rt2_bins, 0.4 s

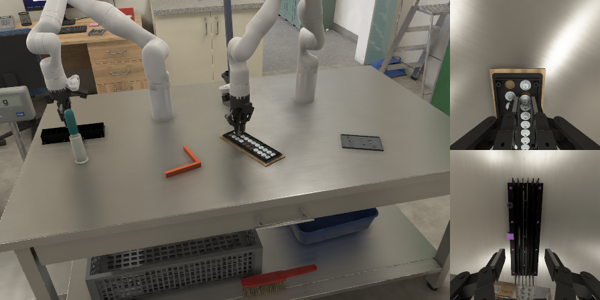R 156 -696 92, -14 1 -99, 99 0 -14, 64. L 322 -48 47, 0 0 -100, -44 90 0, 18. Camera 1579 -364 778, -82 17 -54, 21 98 -2

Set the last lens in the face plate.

0 128 128 128 128 128 128 64 128 128 124 128 128 128 215
